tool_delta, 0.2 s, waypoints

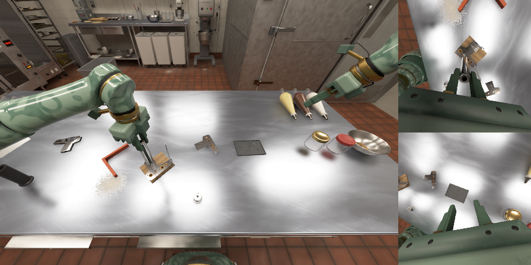R 396 262 403, -32 88 34, 80 6 60, 42. L -193 352 284, 0 100 2, 24 -2 97, 24. Base. Head 0 46. Camera 570, 0 72 69, 100 0 0

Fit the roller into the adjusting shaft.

R500499500 L500500509501499500476 B500500500 E495502
